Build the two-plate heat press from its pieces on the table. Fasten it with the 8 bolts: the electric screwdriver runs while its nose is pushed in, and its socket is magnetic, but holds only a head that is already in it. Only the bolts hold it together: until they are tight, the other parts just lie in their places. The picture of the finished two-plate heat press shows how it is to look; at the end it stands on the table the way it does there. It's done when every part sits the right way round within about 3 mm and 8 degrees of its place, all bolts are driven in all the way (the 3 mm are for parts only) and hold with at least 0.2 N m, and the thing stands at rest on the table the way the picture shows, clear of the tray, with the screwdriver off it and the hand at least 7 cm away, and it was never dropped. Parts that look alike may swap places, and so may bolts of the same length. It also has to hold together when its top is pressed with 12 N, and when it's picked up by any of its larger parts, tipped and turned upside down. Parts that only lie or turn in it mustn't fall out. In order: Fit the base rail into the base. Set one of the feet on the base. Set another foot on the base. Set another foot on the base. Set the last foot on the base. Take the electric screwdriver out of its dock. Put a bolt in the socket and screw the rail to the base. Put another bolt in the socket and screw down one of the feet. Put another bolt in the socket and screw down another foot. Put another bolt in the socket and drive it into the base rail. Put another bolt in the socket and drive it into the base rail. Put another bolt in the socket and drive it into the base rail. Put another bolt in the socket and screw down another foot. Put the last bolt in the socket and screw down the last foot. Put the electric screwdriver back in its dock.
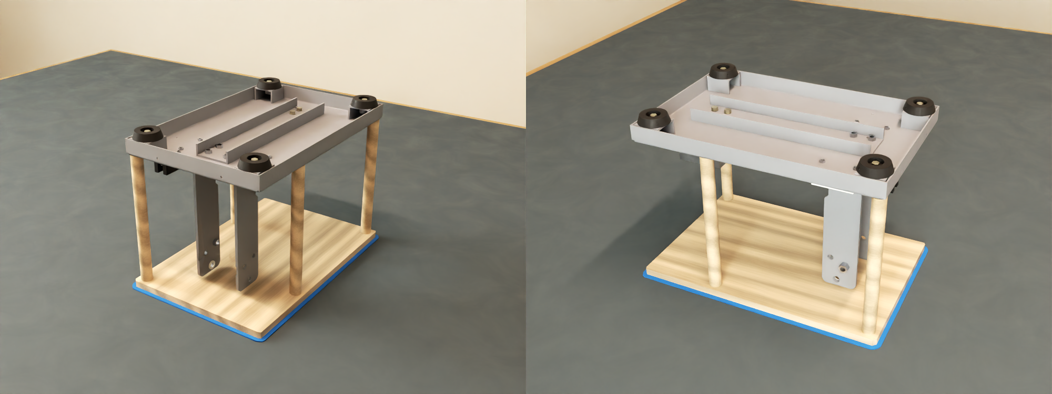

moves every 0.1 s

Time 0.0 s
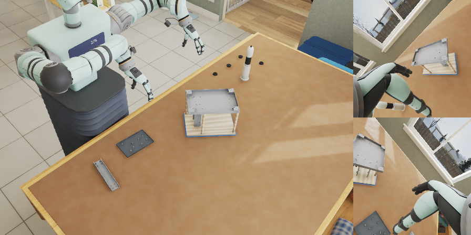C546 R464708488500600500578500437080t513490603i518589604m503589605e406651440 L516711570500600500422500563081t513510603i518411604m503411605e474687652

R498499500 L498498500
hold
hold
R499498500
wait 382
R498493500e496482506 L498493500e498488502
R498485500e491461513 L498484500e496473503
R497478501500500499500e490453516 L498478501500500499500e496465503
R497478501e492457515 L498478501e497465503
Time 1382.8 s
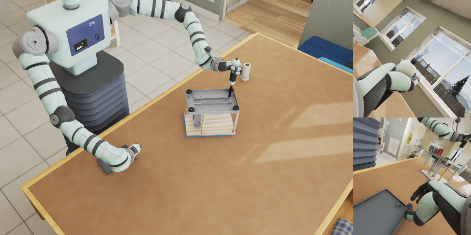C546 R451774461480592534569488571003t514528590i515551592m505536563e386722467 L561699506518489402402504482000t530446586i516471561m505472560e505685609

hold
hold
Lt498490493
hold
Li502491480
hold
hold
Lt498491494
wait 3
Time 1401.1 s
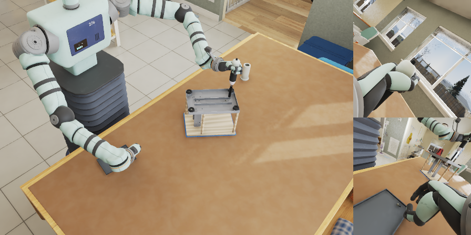C546 R451774461480592534569488571003t514528590i515551592m505536563e386722467 L562699506518489402402504482000t531445586i517471561m504472560e505685609

Lm500489487
Li501491480
hold
Lm501489487
hold
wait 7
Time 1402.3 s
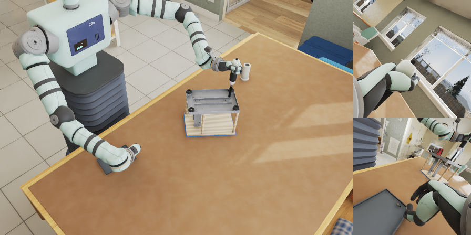C546 R451774461480592534569488571003t514528590i515551592m505536563e386722467 L562699506518489402402504482000t531445586i516471561m505472560e505685609

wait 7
Li502491480
hold
hold
L498499500501500499500
L497501500
L496503499
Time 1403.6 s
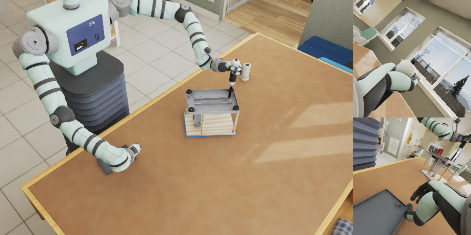C546 R451774461480592534569488571003t514528590i515551592m505536563e386722467 L561699506518489402402505482000t531445586i517471561m505472560e505686609

L497503499
L498502499
L499501500
L499500501
L499499502m500489488
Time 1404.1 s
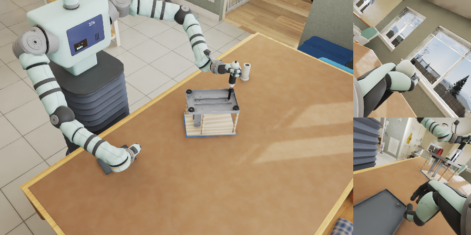C546 R451774461480592534569488571003t514528590i515551592m505536563e386722467 L561702506518489402402505482000t531445586i517471561m505472560e505687609

L498498502
L496497502
L496497500i501491480
L497498498
L498498498
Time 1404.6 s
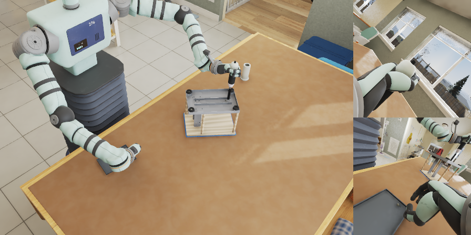C546 R451774461480592534569488571003t514528590i515551592m505536563e386722467 L560702506518489402402505482000t531445586i516471561m505472560e505687609

L500497499
L501497500
L500497502
L499498503
L497498503
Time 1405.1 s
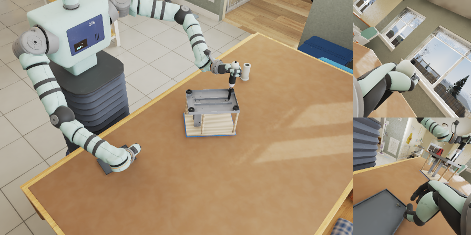C546 R451774461480592534569488571003t514528590i515551592m505536563e386722467 L561702506518489402402505482000t531445586i516471561m505472560e505687609

L496498501
L496498499
L497498497
L499498497
L501498499
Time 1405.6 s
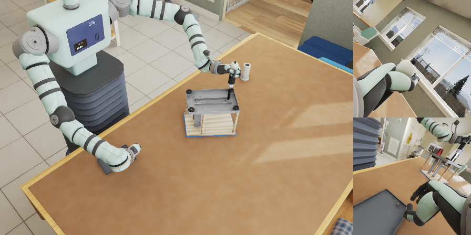C546 R451774461480592534569488571003t514528590i515551592m505536563e386722467 L560702505518489402402505482000t531445586i516471561m505472560e505688608

L502498501
L501498503500500499500
L498498504m499489487
L496498502
L495498500
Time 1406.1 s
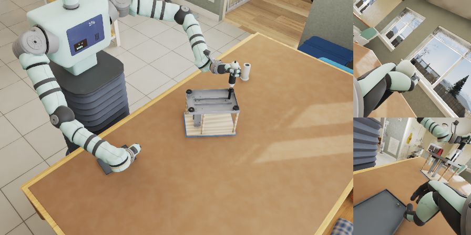C546 R451774461480592534569488571003t514528590i515551592m505536563e386722467 L561702506517489402402506482000t531445586i516471561m504472560e505688609

L496498498m500489487
L499498497e501498494
L501498499
L501497501i502491480
L500497502m501489487
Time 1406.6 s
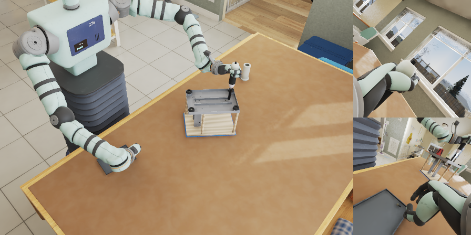C546 R451774461480592534569488571003t514528590i515551592m505536563e386723467 L561702506517489402402506482000t531445586i516471561m504472560e505687608

L498497503
L497498503
L496498501
hold
L499498499
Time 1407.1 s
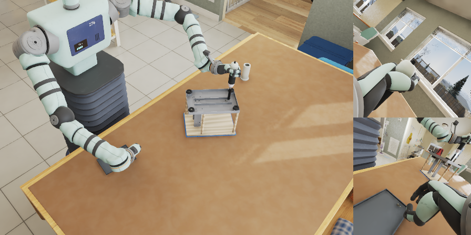C546 R451774461480592534569488571003t514528590i515551592m505536563e386722467 L560702506518489402402506482000t531445586i517471561m505472560e505687609

L500498499
hold
hold
L498498500t498491494
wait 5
Li501491480
L498498501
L498501500
L499503500
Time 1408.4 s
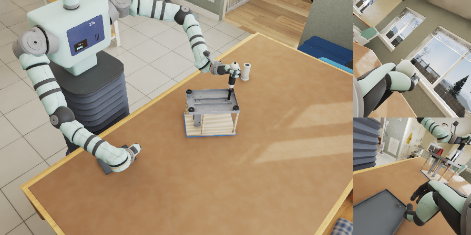C546 R451774461480592534569488571003t514528590i515551592m505536563e386722467 L561703506517489402402506482000t531445585i516471561m505472560e505688608

L498505500
L498505500
hold
hold
Lm499489488
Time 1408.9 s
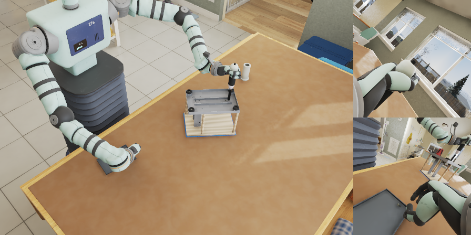C546 R451774461481592534569488571003t514528590i515551592m505536563e386722467 L561704506518489402402506482000t531445585i516471561m505472560e505688608

L499502501
L499503501e496514500
L499504501
hold
hold
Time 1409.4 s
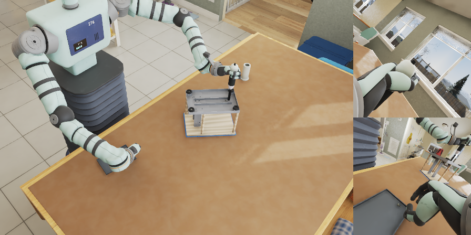C546 R450774461481592534569488571003t514528590i515551592m505536563e386722467 L561705506518490402402506482000t531445585i516471561m504472560e504691608

L499504501m500489487
hold
hold
Lm501489487
hold
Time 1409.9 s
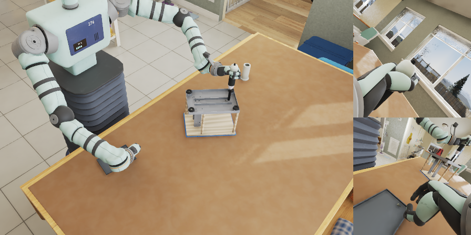C546 R450774461481592534569488571003t514528590i515551592m505536563e386722467 L560705506518490402402506482000t531445585i516471561m504472560e504691608

hold
hold
hold
Lm500489487
hold
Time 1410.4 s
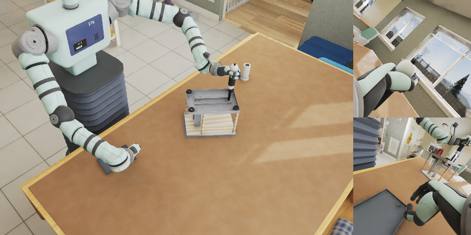C546 R451774461481592534569488571003t514528590i515551592m505536563e386722467 L561705506518490402402506482000t531445585i516471561m505472560e504691608

L499503501
hold
L499504501
hold
hold
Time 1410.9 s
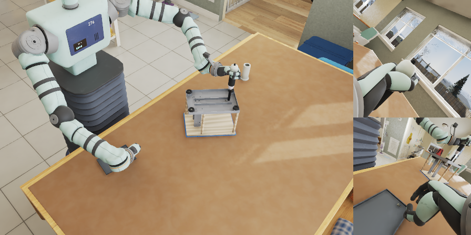C546 R450774461481592534569488571003t514528590i515551592m505536563e386722467 L560705506518490402402506482000t531445585i516471561m505472560e504691608

Lm499489487
hold
hold
Lt497491495
hold
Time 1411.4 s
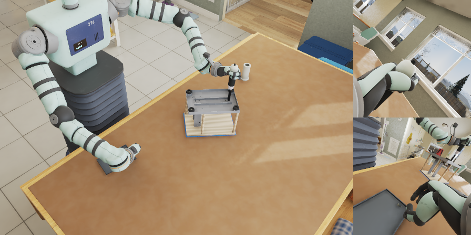C546 R451774461481592534569488571003t514528590i515551592m505536563e386722467 L561705506518490402402506482000t531445586i516471561m504472560e504691608

Lm500489487
hold
hold
L499504501
hold
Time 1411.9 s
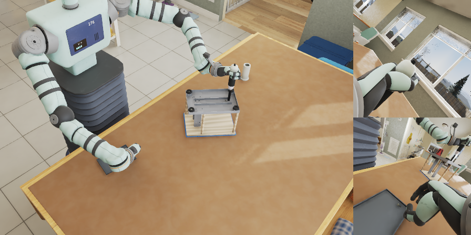C546 R451774461481592534569488571003t514528590i515551592m505536563e386722467 L561705506518490402402506482000t531446586i516471561m504472560e504692608

hold
hold
hold
hold
hold
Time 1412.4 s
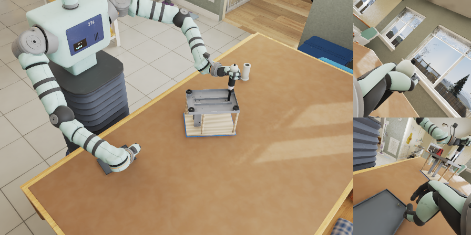C546 R450774461481592534569488571003t514528590i515551592m505536563e386722467 L561705506518490402402506481000t531446586i516471561m504472560e504692608

Lm501489487
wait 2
Lt498490493
Lm500489487
hold
L499504501
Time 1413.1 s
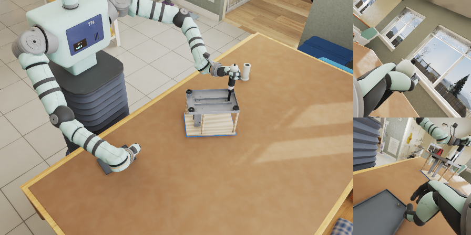C546 R450774461481592534569488571003t514528590i515551592m505536563e386722467 L561705506518490402402506482000t531446586i516471561m505472560e504692608

hold
hold
hold
hold
Lm499489487
hold
hold
Lt497491494
hold
hold
hold
hold
hold
Lm500489486
hold
hold
hold
hold
hold
hold
Lt498491494
hold
hold
hold
Lm501489487
hold
hold
hold
Lm500489487
hold
hold
hold
hold
Lm499489487
hold
hold
hold
hold
hold
hold
hold
Lm500489487
hold
hold
Lt497491494
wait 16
Lm501489487
hold
hold
hold
Lm500489487
hold
hold
hold
Lm499489487
hold
hold
hold
hold
hold
hold
hold
hold
hold
hold
hold
hold
Lm500489487
hold
hold
hold
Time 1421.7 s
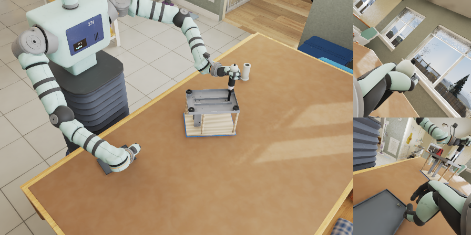C546 R450774461481592534569488571003t514528590i515551592m505536563e386722467 L561705506518490402402506482000t531445585i516471561m504472560e504692608

hold
hold
hold
Lm501489488
hold
hold
hold
Lm500489487
hold
Lt498491494
hold
Lm499489487
hold
hold
hold
hold
hold
hold
L499503501m500489487
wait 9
R499500502498500499500t500501500i500499500 L499502501
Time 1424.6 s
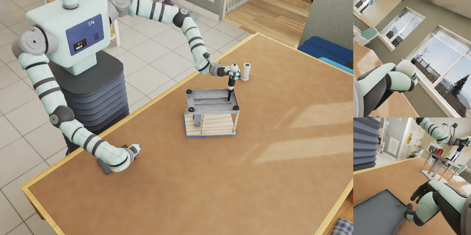C546 R450774461481592534569488571003t514528590i515551592m505536563e386722467 L561705506518490402402506482000t531445585i516471561m504472560e504692608

R498502503494500497500t501504499i501496499m500500498 L499500501
R497504505490500495500t501507497i501493497m500500497 L499497500
R496505507488501494500t502511495i502489494 L499493500t497491495
R495506508487501493500t501510495m500500497 L499488501
R494506507486501492500t501508497i501493497m500500497 L499479501i501491480
